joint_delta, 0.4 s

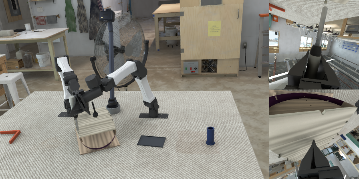R joints 35 -10 118 39 69 1, 284 -67 129, 21 59 -78, -68 66 31, 0. L joints 35 20 84 2 70 -6, 502 -74 241, 54 -79 -27, 83 56 0, 29. Camera 1657 535 852, -91 -20 -37, -18 98 -8

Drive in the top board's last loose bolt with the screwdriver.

L500500500500500500490
